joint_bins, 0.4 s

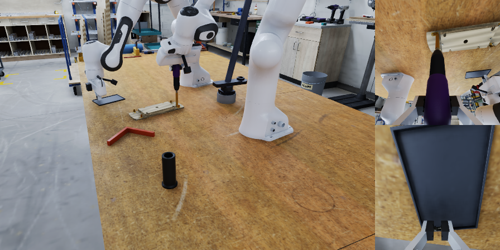R joints 30 38 -18 118 24 28 -17, 630 -250 26, 0 0 -100, -20 98 0, 11. L joints 37 -17 25 161 70 19 -86, 284 16 209, 4 -48 -88, 100 9 0, 34. Camera 692 1173 509, -33 -84 -44, -93 37 0

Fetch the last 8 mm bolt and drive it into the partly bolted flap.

130 126 130 135 129 122 129 23 128 128 128 128 128 128 128 0
